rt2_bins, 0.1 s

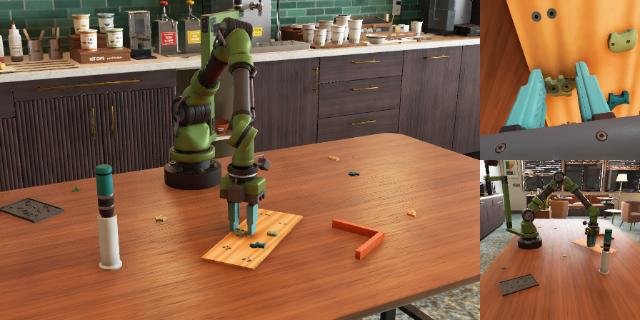R 262 -338 26, 0 1 -100, 99 -12 0, 34. Camera 664 -1599 605, -29 91 -30, 95 31 0

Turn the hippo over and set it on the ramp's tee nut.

0 128 128 127 128 128 128 173
